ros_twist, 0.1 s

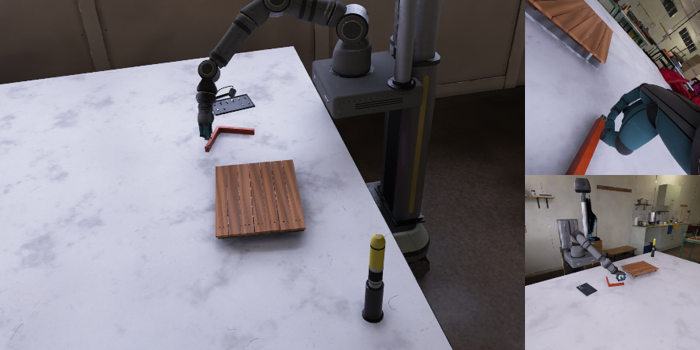R 582 161 797, 4 10 -99, 40 91 11, 0, tips 15 33 90, 17 44 91, 6 37 53. Base. Camera 617 1750 1802, -10 -80 -59, -98 17 -6

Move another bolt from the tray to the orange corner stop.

twist: {linear: {x: 0.001, y: -0.002, z: -0.026}, angular: {x: 0.00, y: 0.00, z: 0.00}}
gripper: {position: 0.000}
thumb: {thumb_x: 0.000, thumb_y: 0.000, thumb_z: 0.000}
index: {index_x: 0.000, index_y: 0.000, index_z: 0.000}
middle: {middle_x: 0.000, middle_y: 0.000, middle_z: 0.000}
cmd_vel: {linear: {x: 0.000, y: 0.000}, angular: {z: 0.00}}
